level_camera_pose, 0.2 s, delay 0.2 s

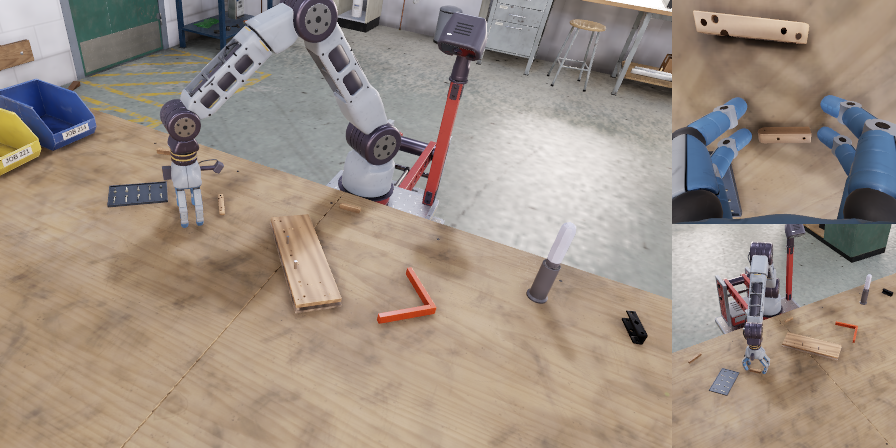R -307 749 1019, 0 100 0, 34 0 -94, 73, tips 18 -44 147, 18 45 147, -18 45 147, -18 -45 147. Base. Camera 764, 5 59 80, 100 -9 0
R423687505500600500534500406073t500500500i500500500m500500500r500500500 B500500500

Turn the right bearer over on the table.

R423682505500600500534500406073
